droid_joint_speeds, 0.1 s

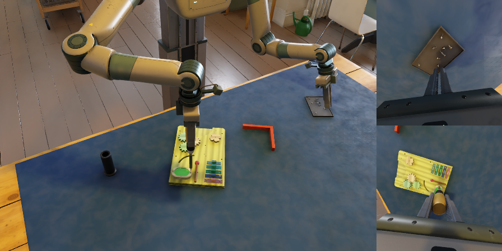R joints 65 54 -75 106 -106 88 -14, 570 -326 975, 0 1 -100, 90 -43 0, 34. L joints 3 12 14 105 8 -90 10, 533 436 793, 34 13 -93, -35 94 0, 8. Torso joints 846. Base. Camera 1206 -673 1736, -64 34 -69, 47 88 0

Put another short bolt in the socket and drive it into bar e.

[0.00, 0.00, 0.00, 0.00, 0.00, 0.00, 0.00, 1.00, 0.00, 0.00, 0.00, -0.02, 0.00, 0.02, 0.00, 0.93, 0.000, 0.000, 0.000, 0.00]
